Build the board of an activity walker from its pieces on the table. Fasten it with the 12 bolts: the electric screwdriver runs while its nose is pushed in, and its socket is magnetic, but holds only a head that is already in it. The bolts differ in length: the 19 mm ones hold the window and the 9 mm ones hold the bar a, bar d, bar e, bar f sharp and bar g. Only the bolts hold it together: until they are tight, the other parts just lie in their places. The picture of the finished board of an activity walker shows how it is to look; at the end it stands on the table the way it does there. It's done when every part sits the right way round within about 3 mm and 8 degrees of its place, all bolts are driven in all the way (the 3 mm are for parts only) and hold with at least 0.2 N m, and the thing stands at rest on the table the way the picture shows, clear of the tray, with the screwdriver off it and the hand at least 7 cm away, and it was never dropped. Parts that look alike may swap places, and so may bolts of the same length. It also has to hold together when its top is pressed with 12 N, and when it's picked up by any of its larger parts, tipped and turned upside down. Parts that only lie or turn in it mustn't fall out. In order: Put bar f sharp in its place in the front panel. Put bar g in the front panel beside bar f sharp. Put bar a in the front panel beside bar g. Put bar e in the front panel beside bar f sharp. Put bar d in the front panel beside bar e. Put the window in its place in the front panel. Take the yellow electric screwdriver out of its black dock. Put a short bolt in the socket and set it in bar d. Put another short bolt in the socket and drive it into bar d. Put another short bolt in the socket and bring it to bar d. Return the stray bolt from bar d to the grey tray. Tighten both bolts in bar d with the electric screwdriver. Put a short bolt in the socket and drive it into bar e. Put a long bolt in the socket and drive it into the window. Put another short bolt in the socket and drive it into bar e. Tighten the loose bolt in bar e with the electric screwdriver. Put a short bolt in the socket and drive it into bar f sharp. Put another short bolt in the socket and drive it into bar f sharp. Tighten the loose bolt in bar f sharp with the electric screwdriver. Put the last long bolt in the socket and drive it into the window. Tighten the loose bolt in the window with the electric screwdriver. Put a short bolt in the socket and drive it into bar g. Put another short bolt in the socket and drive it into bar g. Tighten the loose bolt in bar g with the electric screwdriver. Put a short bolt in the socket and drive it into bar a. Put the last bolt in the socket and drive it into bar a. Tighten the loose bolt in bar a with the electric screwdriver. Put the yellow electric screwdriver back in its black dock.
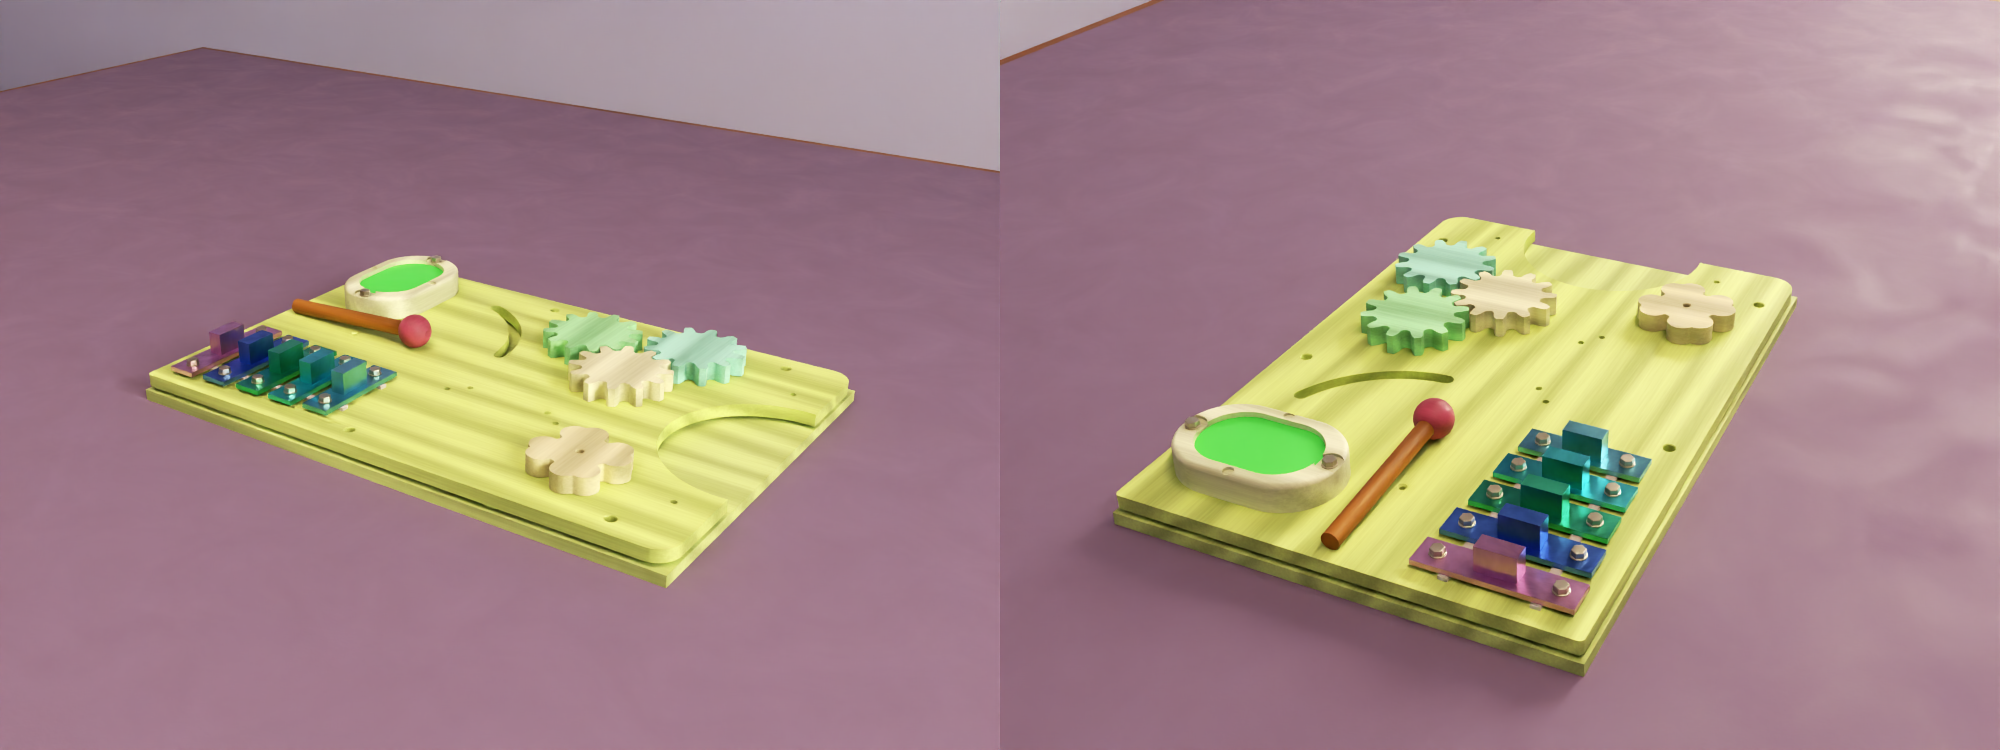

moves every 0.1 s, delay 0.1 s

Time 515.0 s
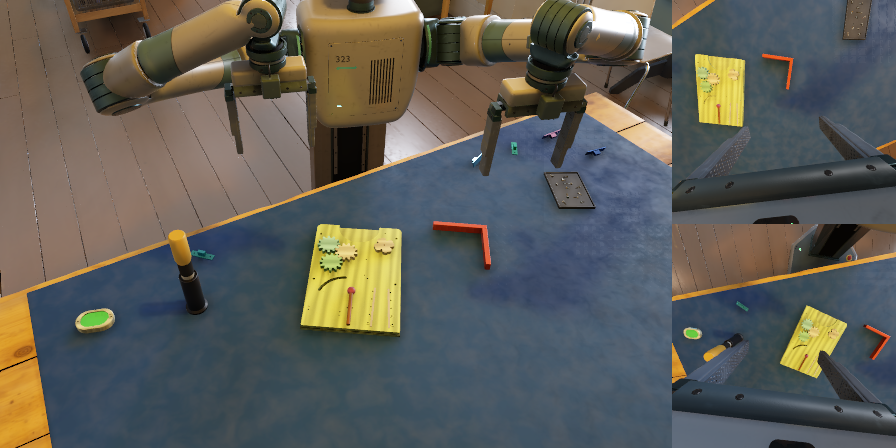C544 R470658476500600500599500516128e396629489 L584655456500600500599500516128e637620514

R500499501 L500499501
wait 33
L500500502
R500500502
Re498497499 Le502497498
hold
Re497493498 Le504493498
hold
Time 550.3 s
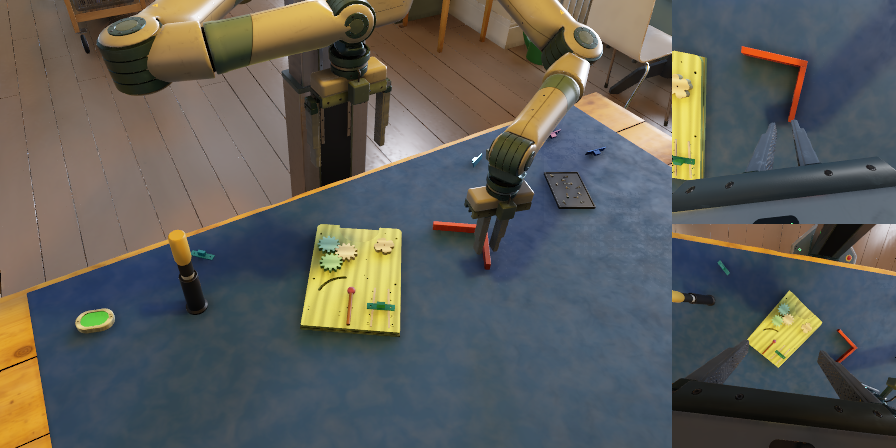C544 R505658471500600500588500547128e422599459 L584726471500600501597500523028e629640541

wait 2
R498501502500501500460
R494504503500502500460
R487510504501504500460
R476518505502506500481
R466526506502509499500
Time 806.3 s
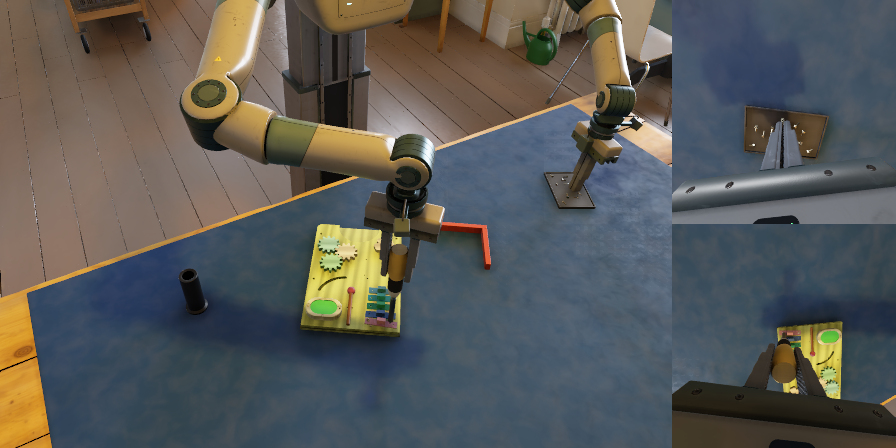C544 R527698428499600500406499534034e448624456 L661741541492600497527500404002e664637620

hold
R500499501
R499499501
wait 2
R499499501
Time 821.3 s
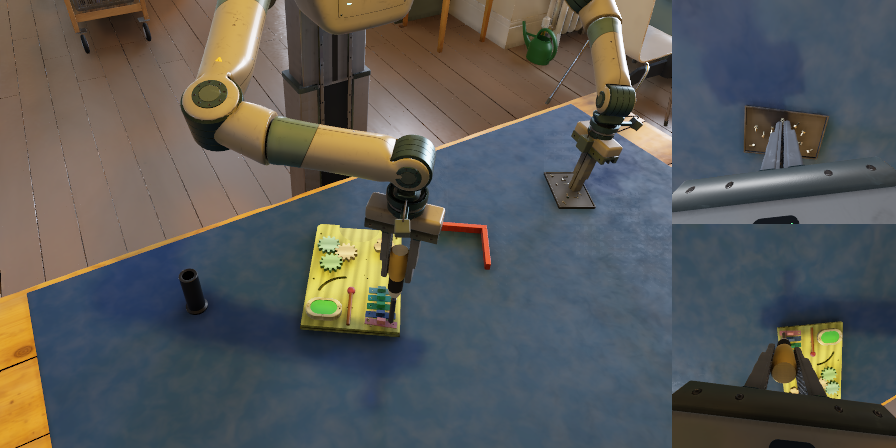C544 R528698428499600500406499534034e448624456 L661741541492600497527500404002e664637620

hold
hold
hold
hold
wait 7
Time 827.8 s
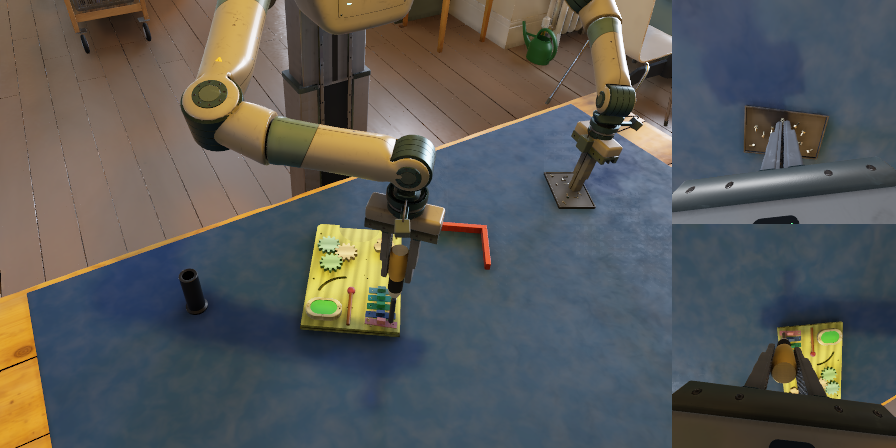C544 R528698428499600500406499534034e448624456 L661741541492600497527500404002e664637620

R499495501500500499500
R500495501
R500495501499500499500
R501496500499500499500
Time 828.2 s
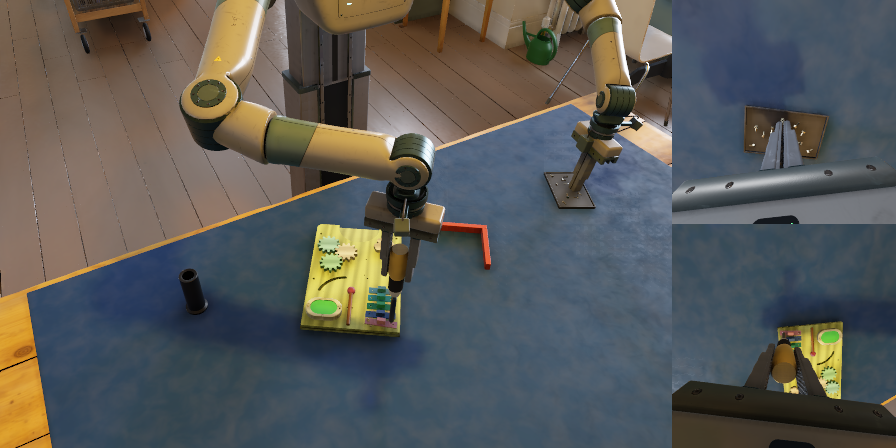C544 R528697428499600500406500534034e448624456 L661741541492600497527500404002e664637620

hold
hold
hold
hold
hold
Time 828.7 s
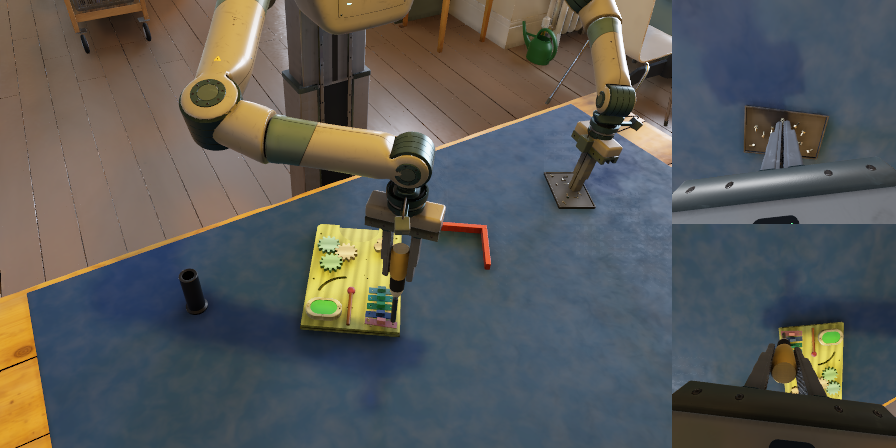C544 R528697427500600499406500534034e448624456 L661741541492600497527500404002e664637620

hold
hold
hold
hold
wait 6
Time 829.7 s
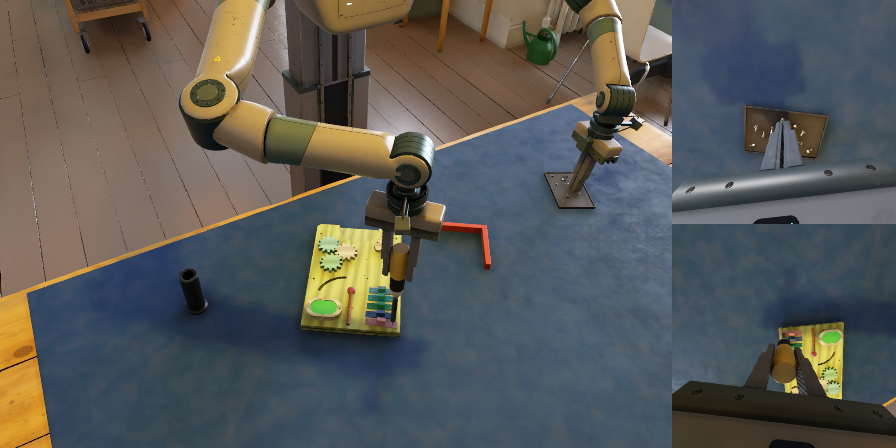C544 R528697428500600499406500534034e448624456 L661741541492600497527500404002e664637620

hold
hold
hold
hold
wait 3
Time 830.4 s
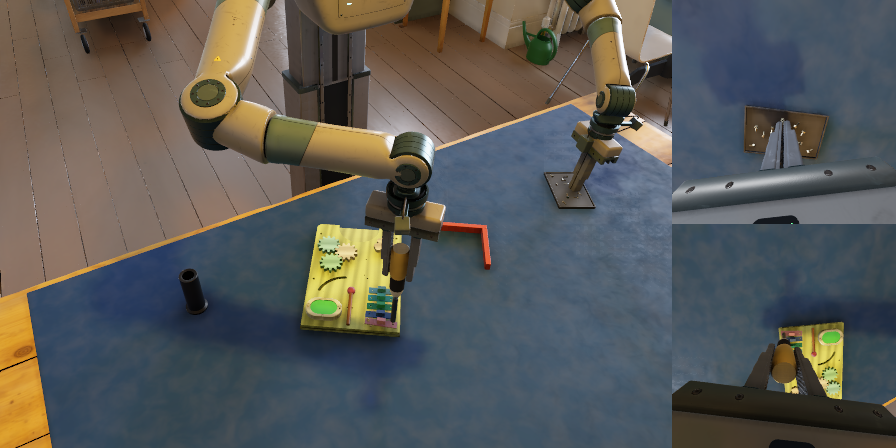C544 R528697428500600499406500534034e448624456 L661741541492600497527500404002e664637620

hold
hold
hold
hold
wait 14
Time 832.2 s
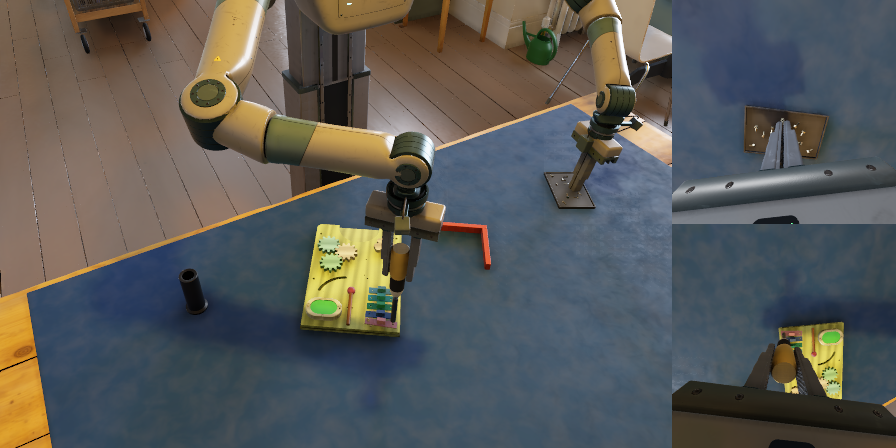C544 R528697428500600499406500534034e448624456 L661741541492600497527500404002e664637620

hold
hold
hold
hold
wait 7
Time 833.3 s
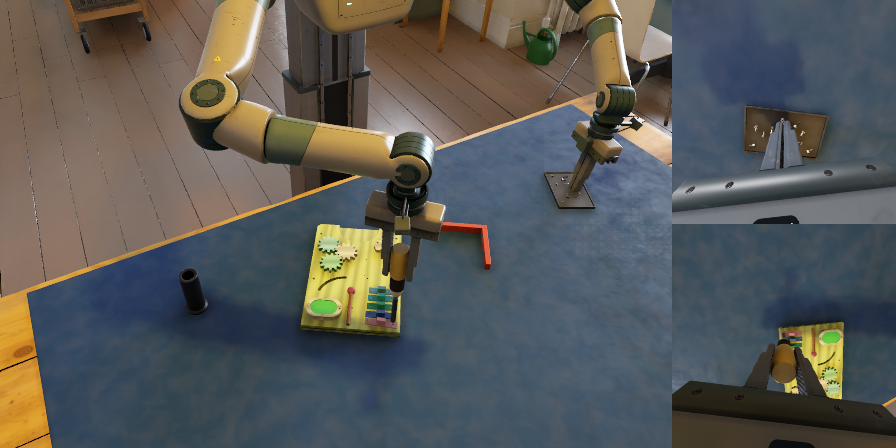C544 R528697428500600499406500534034e448624456 L661741541492600497527500404002e664637620

hold
hold
hold
hold
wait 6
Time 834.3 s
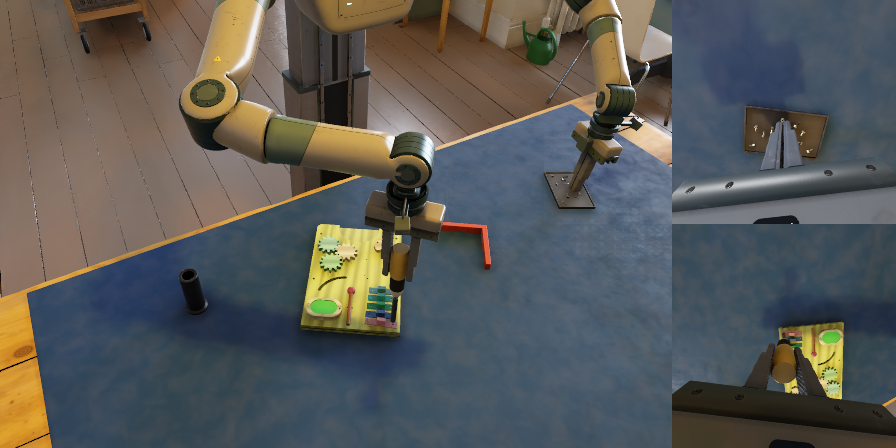C544 R528697428500600499406500534034e448624456 L661741541492600497527500404002e664637620

R499499501
R500500501
R500501501
R499501500
R499501500
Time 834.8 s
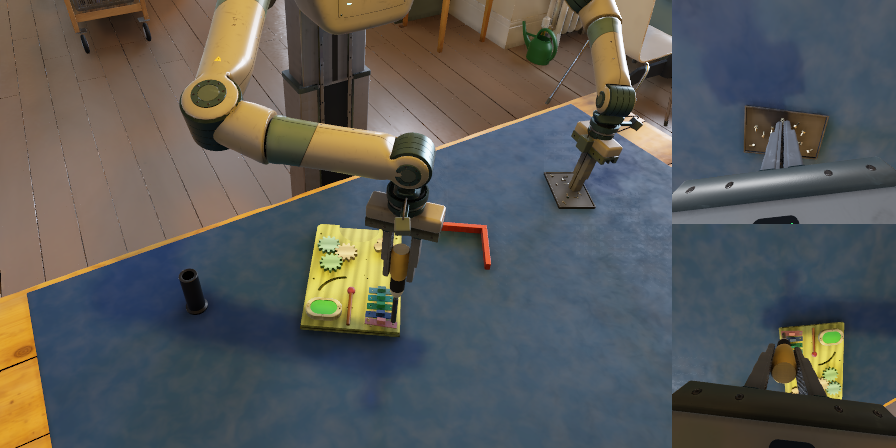C544 R528697428500600499406500534034e448624456 L661741541492600497527500404002e664637620

hold
hold
R500499502
R499499502
R498499501
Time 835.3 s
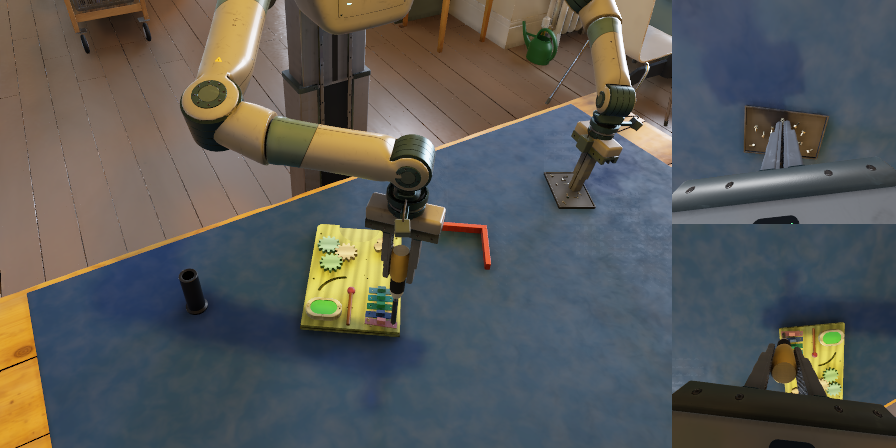C544 R528698427500600499406500534034e448625456 L661741541492600497527500404002e664637620

R498498500
R499498500
R500498501
R500498502
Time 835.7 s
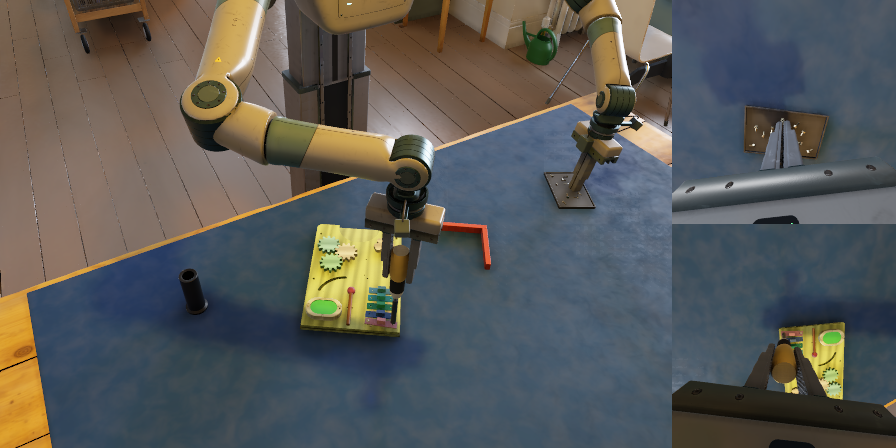C544 R528698427500600499406501534034e448625456 L661741541492600497527500404002e664637620

R499498502
R498499501
R498499500
R499499500
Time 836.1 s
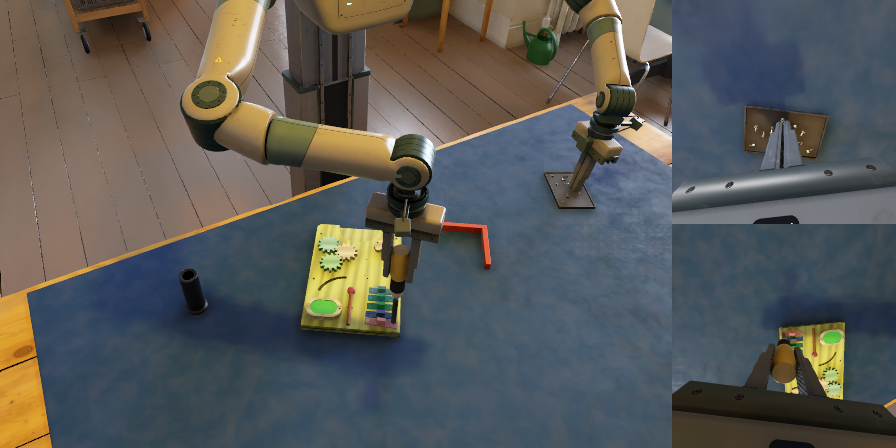C544 R528698428500600499406500534034e448625456 L661741541492600497527500404002e664637620

hold
R499499501
hold
hold
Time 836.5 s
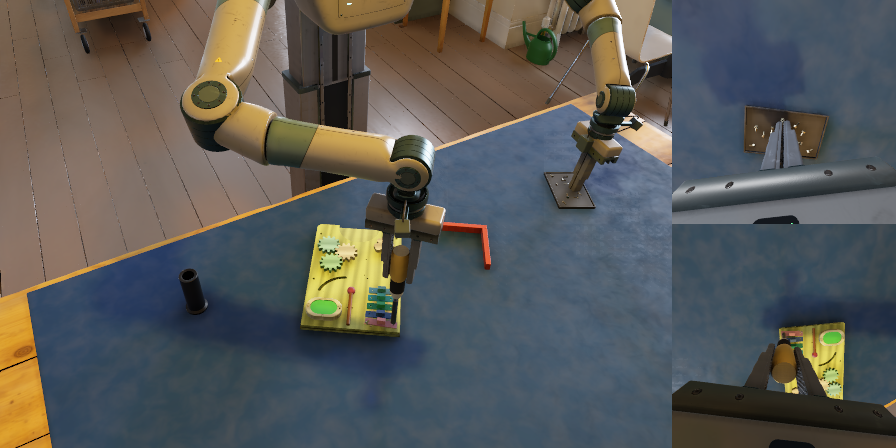C544 R528698427500600499406500534034e448625456 L661741541492600497527500404002e664637620

hold
R499498502
hold
R499498501
hold
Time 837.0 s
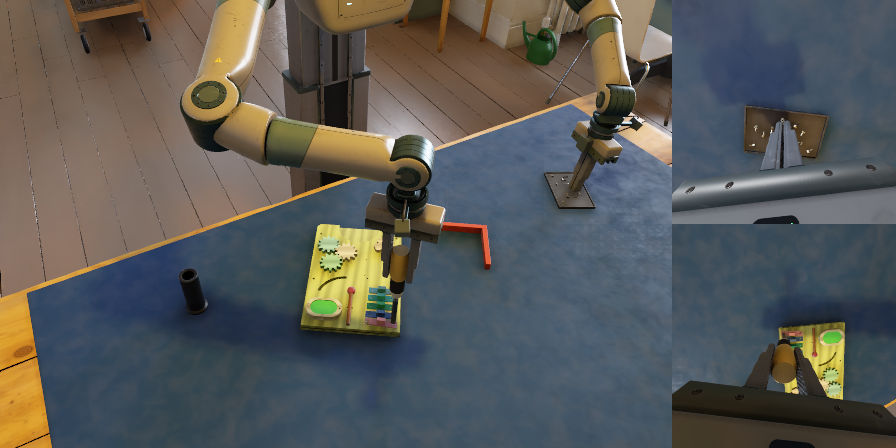C544 R528698428500600499406500534034e448625456 L661741541492600497527500404002e664637620

R500498500
R500498501
R499498502
hold
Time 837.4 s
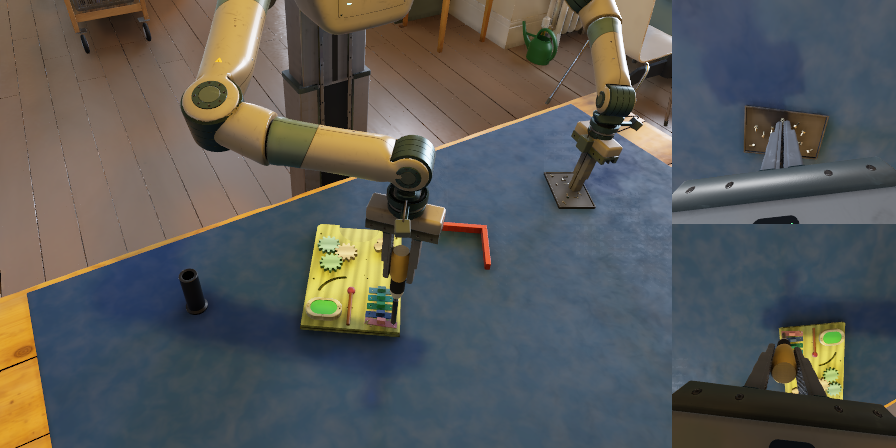C544 R528698428500600499406500534034e448625456 L661741541492600497527500404002e664637620

R498499503
hold
R498500502
hold
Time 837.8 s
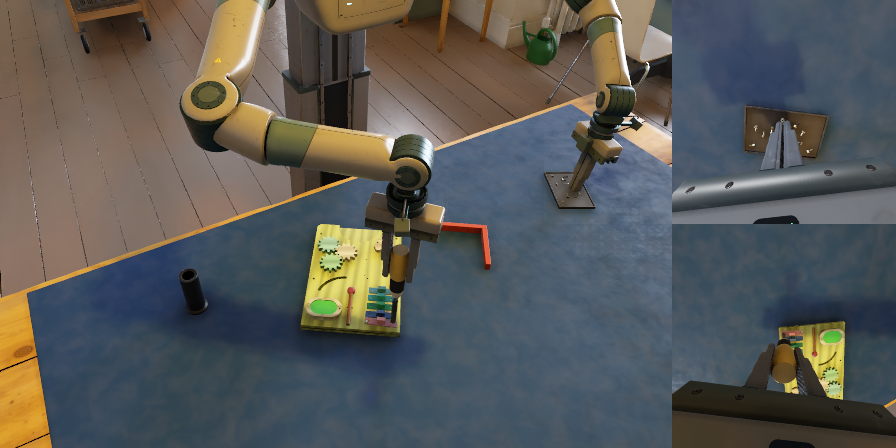C544 R528699428500600499406501534034e448625456 L661741541492600497527500404002e664637620

R498500501
hold
R499499501
R499499501
R499499500
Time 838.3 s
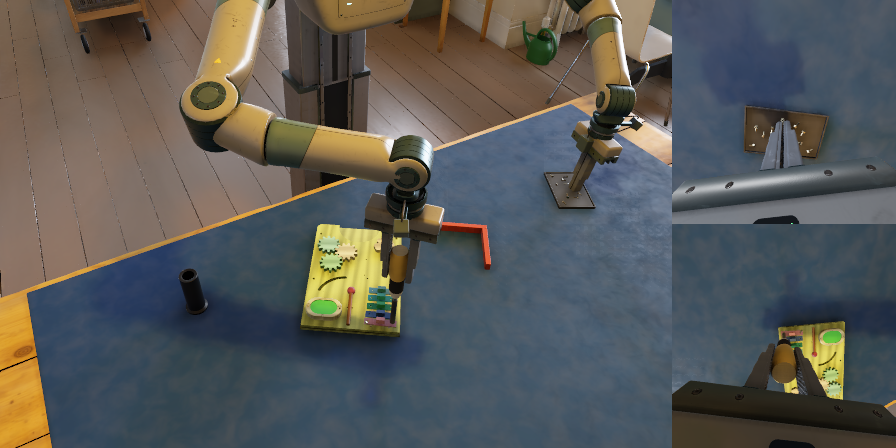C544 R528699428500600499406500534034e447625457 L661741541492600497527500404002e664637620

hold
R500499500
R500499501
R499499502
hold
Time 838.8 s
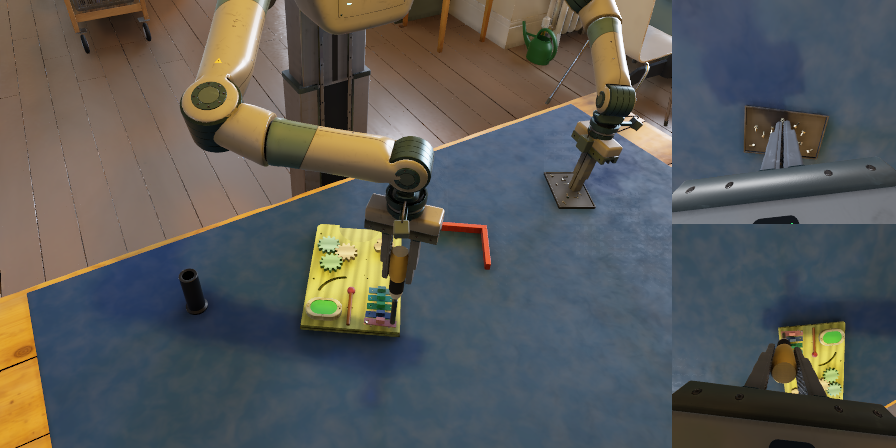C544 R528699428500600499406500534034e448625457 L661741541492600497527500404002e664637620

R498499501
R498500500
R499500501
R499501501
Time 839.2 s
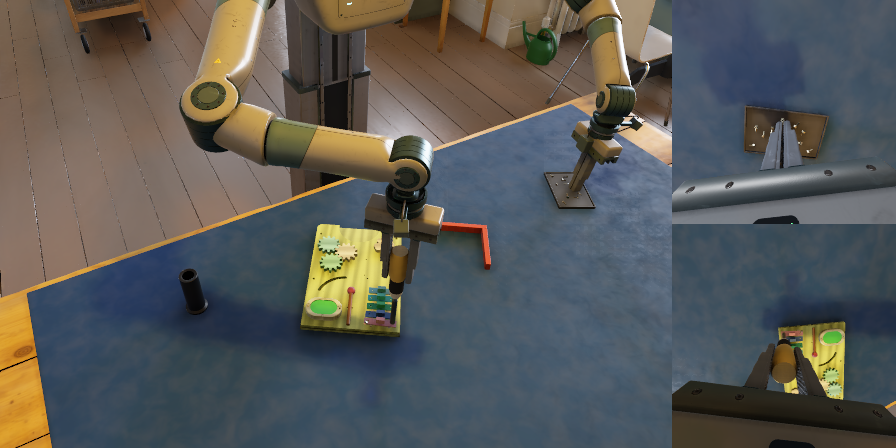C544 R528699428500600499406501534034e447625457 L661741541492600497527500404002e664637620

R499498501
hold
hold
hold
hold
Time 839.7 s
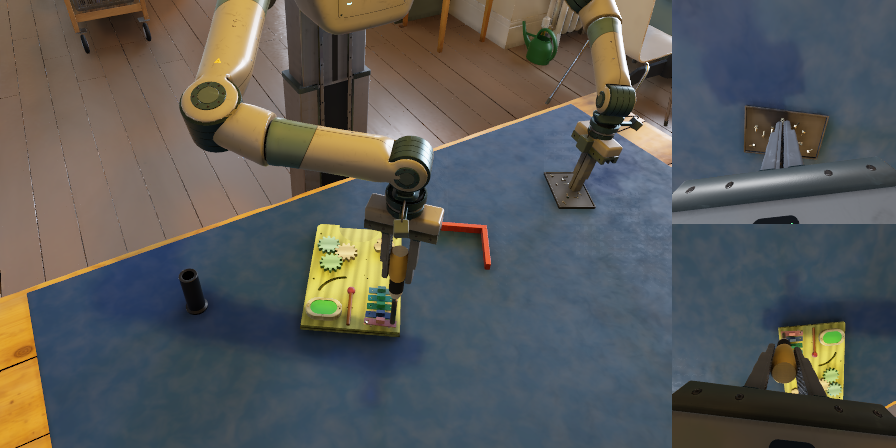C544 R528699428500600499406501534034e447625457 L661741541492600498527500404002e664637620

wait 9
R499499501
R499501501
R499502500
R499504500
R499505500
hold
R499504501
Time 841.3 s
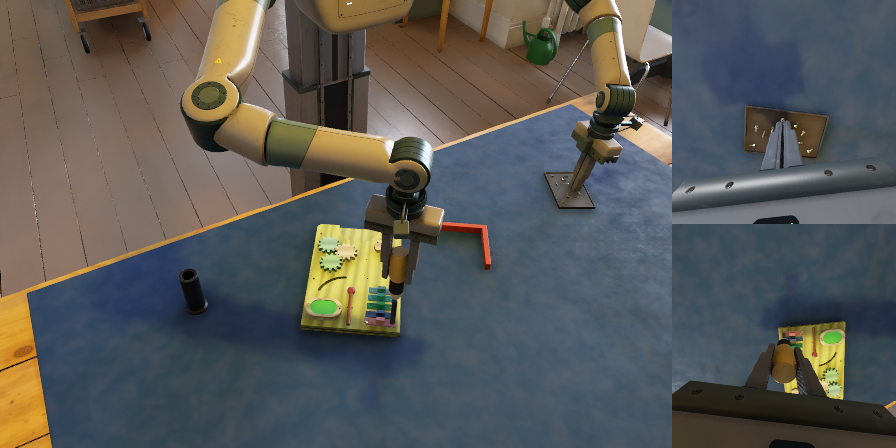C544 R528700428500600499406500534034e448626457 L661741541492600497527500404002e664637620

hold
R498503501
R499503500
hold
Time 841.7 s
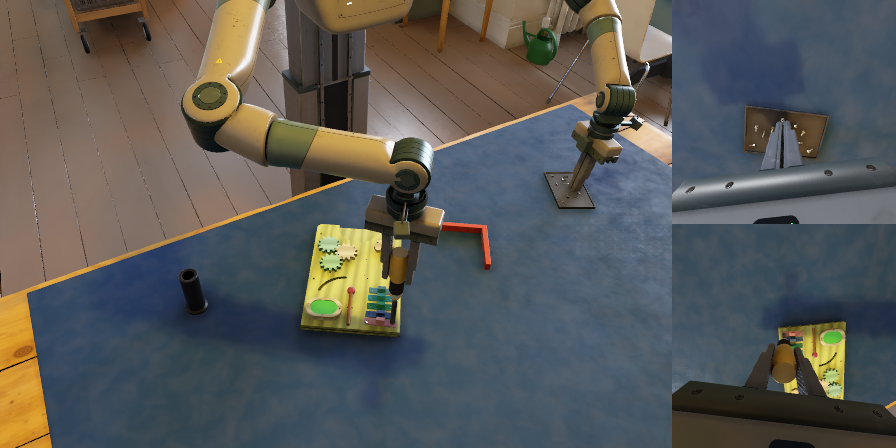C544 R528700428500600499406500534034e448626457 L661741541492600497527500404002e664637620

R499503501
R499503501
hold
R499503500
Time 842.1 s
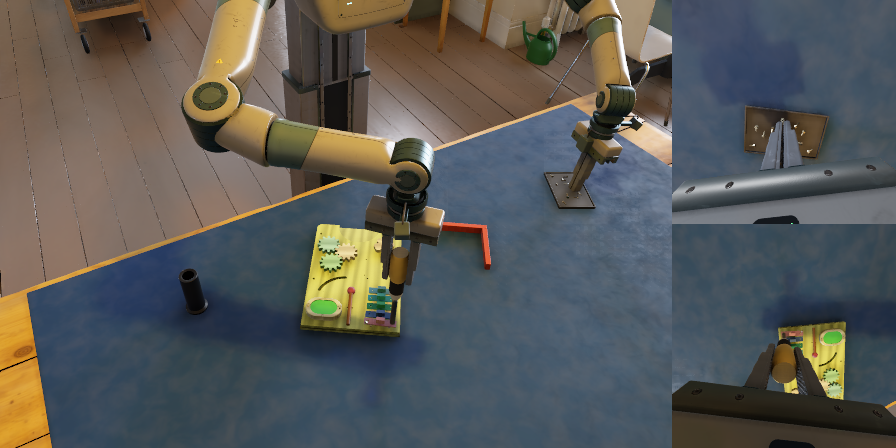C544 R528700428500600499406500534034e448626457 L661741541492600497527500404002e664637620

R499500500
R499498501
R499497501
hold
